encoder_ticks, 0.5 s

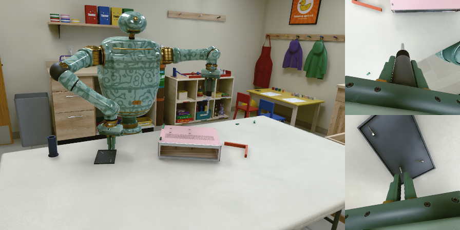R joints 87 45 -121 104 -126 66 87, 413 -238 34, 0 0 -100, -62 -79 0, 9. L joints 110 77 -99 118 132 -113 33, 397 372 295, 1 -1 -100, -71 -70 0, 33. Torso joints 347. Base. Camera 1627 -563 600, -83 47 -30, 48 88 4
3036,2555,673,3227,612,2796,3041,9,3305,2922,925,3388,3551,767,2419,33,347,0,0,2048

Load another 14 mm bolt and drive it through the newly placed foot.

3028,2551,674,3216,614,2790,3038,9,3306,2922,926,3389,3553,766,2419,0,347,0,0,2048
